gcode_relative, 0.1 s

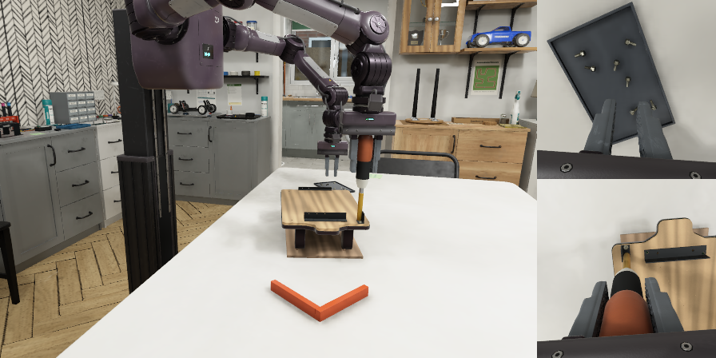R 605 -251 212, -1 -1 -100, -96 -27 1, 35. L 469 324 57, 0 0 -100, -99 -15 0, 20. Base. Camera 633 -1108 395, -27 93 -25, 96 28 1

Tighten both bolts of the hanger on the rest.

T1 G91 G1 X0.1 Y-0.2 Z0.5 A0.1 B0.1 C2.5 S0.4
